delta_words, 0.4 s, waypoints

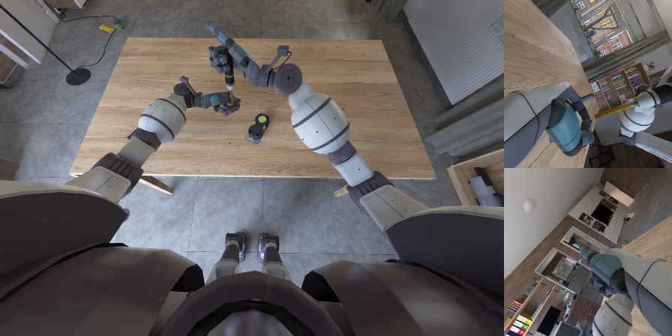R -139 349 458, -93 -6 -37, -37 1 93, 0, tips 84 117 98, 32 53 86, 7 50 81. L -73 584 486, 63 -5 -77, -76 -20 -62, 0, tips 24 -49 133, 28 -65 135, 9 -55 83. Base. Camera 1504, 0 93 36, 100 0 0

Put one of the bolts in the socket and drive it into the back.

R right 0 tipaway 0t500501500i500501497m500502496 L up 3 away 1 tipaway 0 open 1t501497499i500502499m500500500 B500500500
